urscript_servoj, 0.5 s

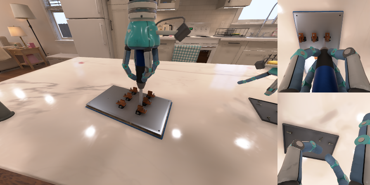R joints 39 54 -22 74 61 -98 69, 503 -474 55, -1 1 -100, 53 -85 -1, 12, tips 0 -13 111, 92 0 112, 0 13 111, -94 0 110. L joints 87 27 -74 95 -92 88 -72, 418 20 152, 0 -1 -100, -91 -40 0, 24, tips 0 20 122, 18 0 122, 0 -18 122, -20 0 122. Torso joints 412. Base. Camera 165 7 263, 83 7 -56, 8 -100 0
servoj([0.6790, 0.9386, -0.3873, 1.2895, 1.0600, -1.7132, 1.2007]) # right
rq_move(230) # right
set_thumb([0.000, -0.013, 0.111]) # right
set_index([0.092, 0.000, 0.112]) # right
set_middle([0.000, 0.013, 0.111]) # right
set_ring([-0.094, 0.000, 0.110]) # right
servoj([1.5198, 0.4752, -1.2945, 1.6524, -1.6071, 1.5330, -1.2537]) # left
rq_move(206) # left
set_thumb([0.000, 0.020, 0.122]) # left
set_index([0.018, 0.000, 0.122]) # left
set_middle([0.000, -0.018, 0.122]) # left
set_ring([-0.020, 0.000, 0.122]) # left
set_torso([0.412])
set_base([0.000, 0.000, 0.0000])

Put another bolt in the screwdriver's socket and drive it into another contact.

servoj([0.7124, 0.8556, -0.2708, 1.1855, 0.9411, -1.7869, 1.9836]) # right
rq_move(231) # right
set_index([0.096, 0.000, 0.108]) # right
set_ring([-0.097, 0.000, 0.108]) # right
servoj([1.5177, 0.4772, -1.2964, 1.6549, -1.6047, 1.5341, -1.2542]) # left
rq_move(237) # left
set_thumb([0.000, -0.009, 0.102]) # left
set_index([-0.022, 0.000, 0.088]) # left
set_middle([0.000, 0.021, 0.088]) # left
set_ring([0.019, 0.000, 0.089]) # left
set_base([0.000, 0.000, 0.0001])
